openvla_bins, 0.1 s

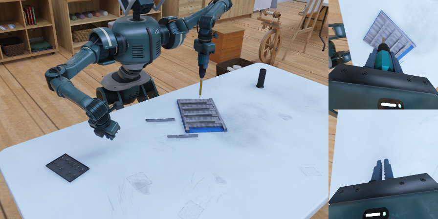R -221 109 1243, 8 52 85, 89 35 -30, 8. L 191 -222 1518, -2 87 50, 53 43 -73, 33. Base. Camera 1575, 3 -86 -50

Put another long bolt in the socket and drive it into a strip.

115 136 120 114 128 134 21 133 129 136 128 128 128 1 128 128 128
